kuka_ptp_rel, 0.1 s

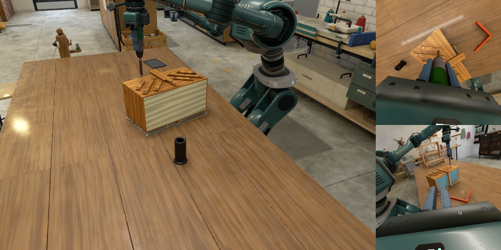R joints 18 54 5 103 -45 82 -59, 412 -253 1073, 10 99 -13, 100 -10 0, 11. L joints 111 32 -97 59 -77 102 7, 576 263 1079, 0 0 -100, -34 -94 0, 31. Torso joints 352. Base. Camera 506 1301 1373, -9 -84 -53, -99 11 0

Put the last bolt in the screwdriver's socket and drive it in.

L: PTP_REL {A1 -0.12, A2 0.39, A3 -0.02, A4 0.57, A5 -0.05, A6 -0.20, A7 0.16}
L: GRIP(1.5)
